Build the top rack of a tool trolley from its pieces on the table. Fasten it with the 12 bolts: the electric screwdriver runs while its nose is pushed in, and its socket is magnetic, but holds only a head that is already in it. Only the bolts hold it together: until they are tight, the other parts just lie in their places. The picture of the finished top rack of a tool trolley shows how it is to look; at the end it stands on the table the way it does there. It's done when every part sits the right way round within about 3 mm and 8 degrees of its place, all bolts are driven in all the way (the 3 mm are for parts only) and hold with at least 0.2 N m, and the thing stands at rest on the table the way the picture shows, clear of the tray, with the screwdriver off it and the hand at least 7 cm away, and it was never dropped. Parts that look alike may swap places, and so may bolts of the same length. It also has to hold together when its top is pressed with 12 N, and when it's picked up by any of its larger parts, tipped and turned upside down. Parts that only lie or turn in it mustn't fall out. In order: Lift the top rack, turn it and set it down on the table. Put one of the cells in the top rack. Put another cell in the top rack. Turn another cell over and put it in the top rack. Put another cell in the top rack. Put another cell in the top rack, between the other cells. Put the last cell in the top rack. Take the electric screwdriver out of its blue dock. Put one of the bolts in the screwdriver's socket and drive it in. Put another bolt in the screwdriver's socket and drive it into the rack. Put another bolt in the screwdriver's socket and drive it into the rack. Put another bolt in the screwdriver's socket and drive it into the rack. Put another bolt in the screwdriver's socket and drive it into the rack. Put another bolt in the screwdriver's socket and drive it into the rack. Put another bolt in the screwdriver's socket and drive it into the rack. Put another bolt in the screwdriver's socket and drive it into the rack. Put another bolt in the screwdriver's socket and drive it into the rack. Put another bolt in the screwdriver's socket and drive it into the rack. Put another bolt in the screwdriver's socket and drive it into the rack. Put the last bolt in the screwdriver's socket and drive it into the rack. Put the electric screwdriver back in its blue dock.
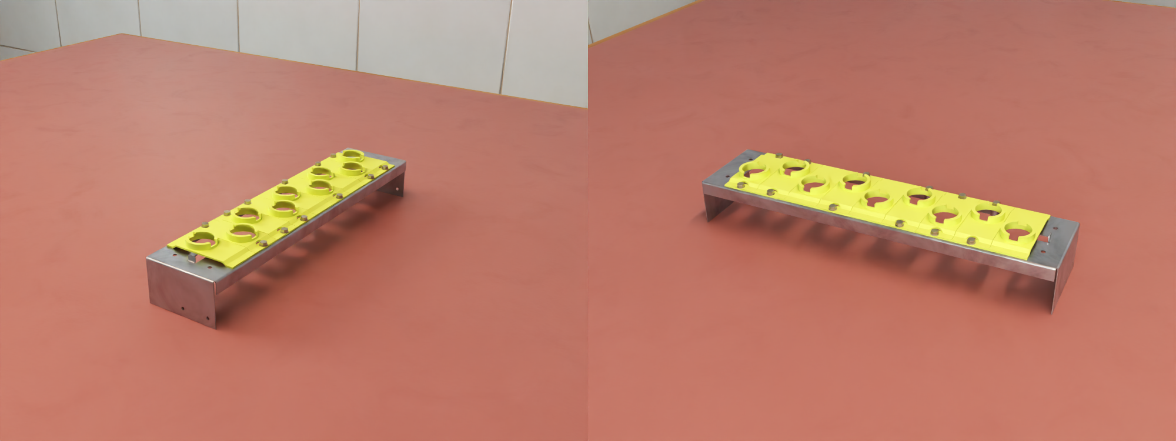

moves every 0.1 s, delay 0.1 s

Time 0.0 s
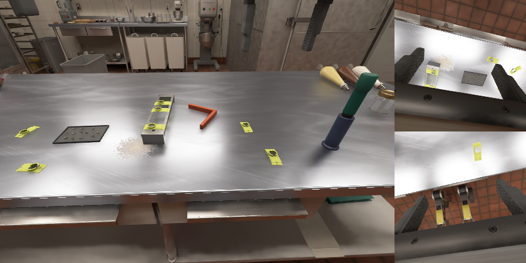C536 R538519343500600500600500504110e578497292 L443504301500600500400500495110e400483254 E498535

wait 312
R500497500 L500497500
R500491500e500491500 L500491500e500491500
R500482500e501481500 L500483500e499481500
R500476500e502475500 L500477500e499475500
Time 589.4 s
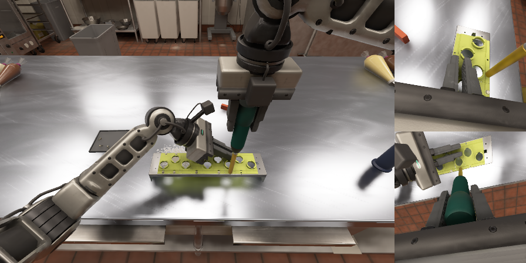C546 R520558312500600503600501499035e589518296 L522595324582557499499500400007e428587277 E500545

hold
hold
R501504500
hold
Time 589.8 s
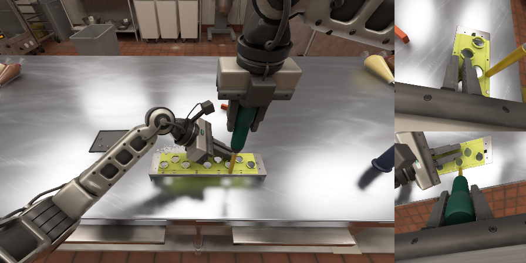C546 R520558312499600503600501499035e589518296 L522595324582557499499500400007e428587277 E500545

R500504500
R500504500
hold
hold
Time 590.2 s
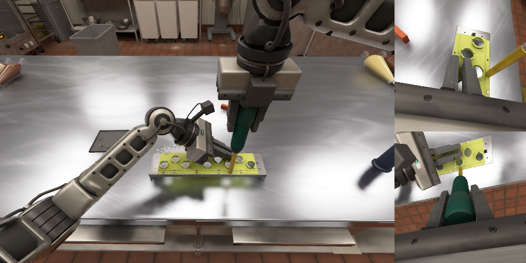C546 R520558312499600503600501499035e590518296 L522595324582557499499500400007e428587277 E500545

R500504500
R500505500
hold
hold
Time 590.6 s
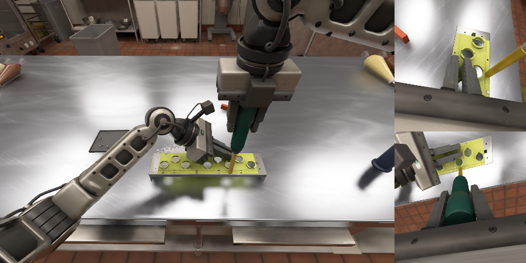C546 R520558312499600503600501499035e589519296 L522595324582557499499500400008e428587277 E500545

hold
hold
hold
hold
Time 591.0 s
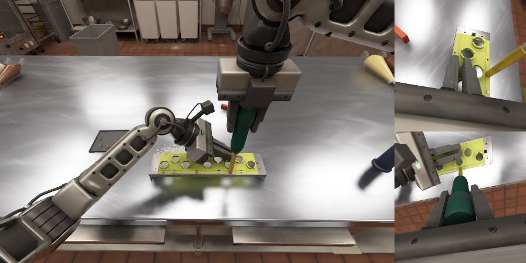C546 R520558312499600503600501499035e589519296 L522595324582557499499500400008e428587277 E500545

hold
hold
hold
hold
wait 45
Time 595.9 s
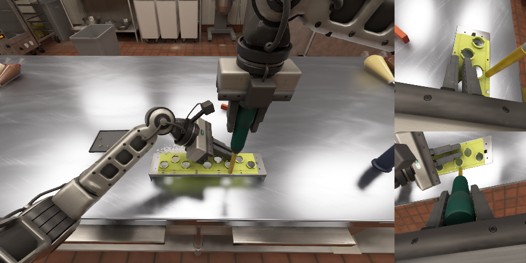C546 R520558312499600503600501499035e589519296 L522595324582557499499500400008e428587277 E500545

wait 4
R500503500 L500503500
R500501500 L500504501
R500498500 L500505501
R501494501 L500506500
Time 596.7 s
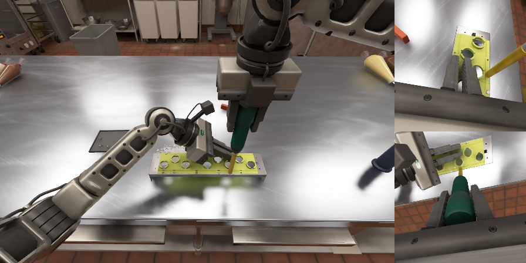C546 R520558312500600503600501499035e589518296 L522595324582557499499500400007e428587277 E500545

R501490501e500492498
R504483506e501482496 L499505499
R507480513 L498502500
R512477521e502485495 L495497501499500502500
